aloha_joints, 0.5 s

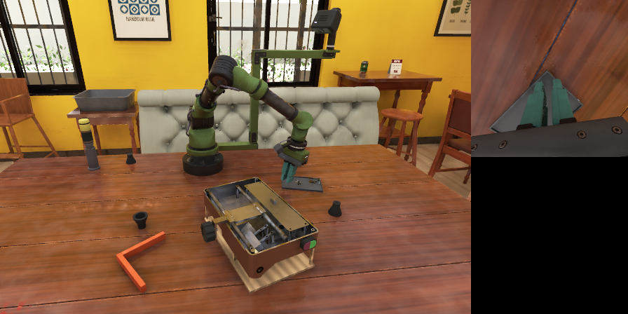R joints -11 47 62 111 -68 74 -55, 200 302 40, -5 -14 -99, -76 -64 13, 13. Camera 1075 -6 535, -90 12 -42, 13 99 1
[-0.191, 0.819, 1.076, 1.943, -1.184, 1.286, -0.954, 0.14]

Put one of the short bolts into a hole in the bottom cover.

[-0.265, 0.759, 0.984, 1.916, -1.069, 1.250, -0.231, 0.14]
